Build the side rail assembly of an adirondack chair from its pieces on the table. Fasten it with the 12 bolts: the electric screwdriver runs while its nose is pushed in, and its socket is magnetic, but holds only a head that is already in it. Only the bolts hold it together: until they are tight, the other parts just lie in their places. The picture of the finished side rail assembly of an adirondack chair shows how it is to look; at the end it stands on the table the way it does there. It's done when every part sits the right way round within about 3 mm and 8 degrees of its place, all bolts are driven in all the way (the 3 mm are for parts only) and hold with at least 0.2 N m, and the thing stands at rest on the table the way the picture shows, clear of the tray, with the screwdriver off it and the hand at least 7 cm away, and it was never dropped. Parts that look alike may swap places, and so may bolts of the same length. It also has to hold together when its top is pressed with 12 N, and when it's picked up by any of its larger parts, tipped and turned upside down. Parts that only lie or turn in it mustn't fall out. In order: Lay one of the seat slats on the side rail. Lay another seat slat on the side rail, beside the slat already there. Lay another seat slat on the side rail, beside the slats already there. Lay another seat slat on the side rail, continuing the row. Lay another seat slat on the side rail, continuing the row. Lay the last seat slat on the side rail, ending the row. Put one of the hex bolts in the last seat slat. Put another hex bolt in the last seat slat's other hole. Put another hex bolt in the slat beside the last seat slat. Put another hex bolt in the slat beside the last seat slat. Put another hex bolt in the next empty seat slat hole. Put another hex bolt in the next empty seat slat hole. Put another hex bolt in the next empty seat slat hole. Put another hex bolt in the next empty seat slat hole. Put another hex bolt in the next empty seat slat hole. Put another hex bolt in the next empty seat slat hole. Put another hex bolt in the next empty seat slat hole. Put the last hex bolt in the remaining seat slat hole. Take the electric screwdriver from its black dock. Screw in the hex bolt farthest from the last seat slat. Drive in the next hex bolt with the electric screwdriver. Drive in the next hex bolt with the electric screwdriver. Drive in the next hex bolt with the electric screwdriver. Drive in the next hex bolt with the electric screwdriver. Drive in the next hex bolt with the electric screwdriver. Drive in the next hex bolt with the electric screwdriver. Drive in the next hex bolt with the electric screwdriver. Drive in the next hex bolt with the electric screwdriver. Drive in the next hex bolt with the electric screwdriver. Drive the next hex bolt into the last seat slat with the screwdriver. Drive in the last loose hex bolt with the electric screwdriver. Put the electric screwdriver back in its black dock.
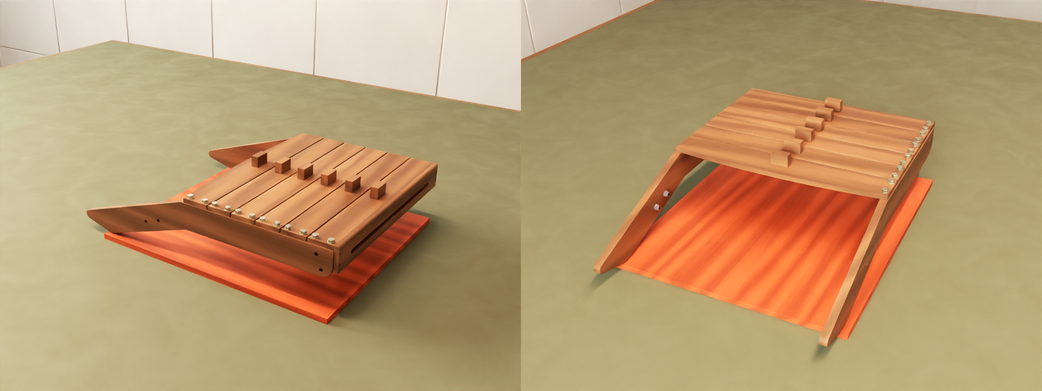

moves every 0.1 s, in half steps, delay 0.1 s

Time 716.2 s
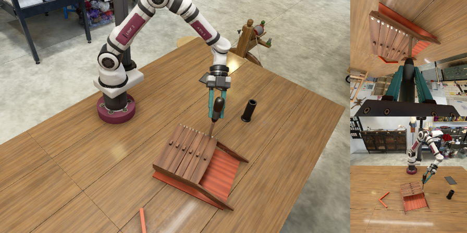C546 R547656405498570429600501498029

R499506498
hold
R500506500
hold
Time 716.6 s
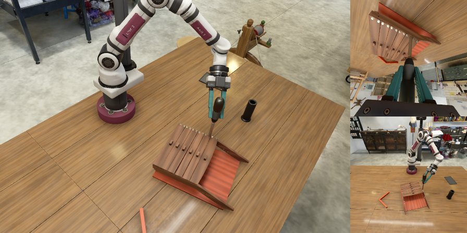C546 R547656405498570429600501498029

hold
R499506498
hold
R500506500
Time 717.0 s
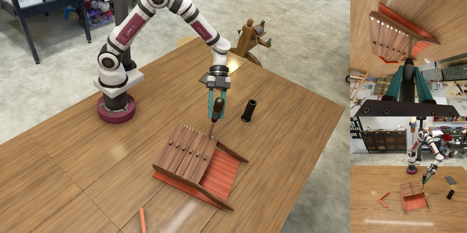C546 R547657405498570429600501498029

R500506500
hold
R499506498
hold
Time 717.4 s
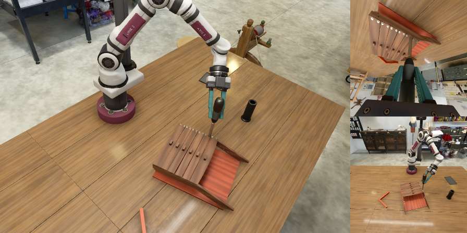C546 R547657405498570429600501498029

hold
R500506500
hold
hold
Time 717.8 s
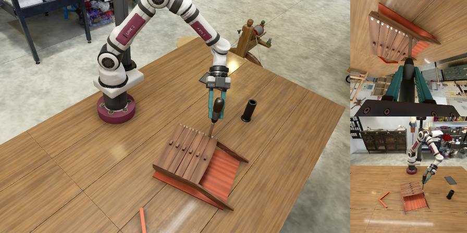C546 R547657405498570429600501498029

R499506498
hold
hold
R500506500
